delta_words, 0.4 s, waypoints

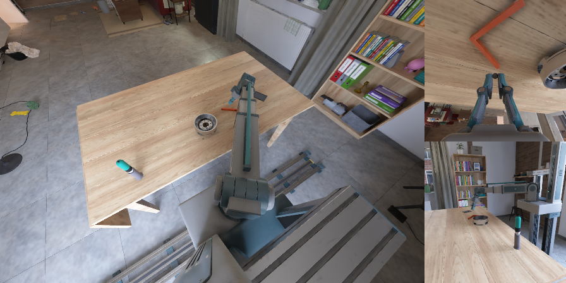R 136 724 776, -29 93 24, -60 2 -80, 10. Base. Camera 844, 0 85 52, 100 0 0

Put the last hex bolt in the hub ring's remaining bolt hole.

R left 151 down 9 near 87 tipnear 12 ccw 1 tipright 15 close 10
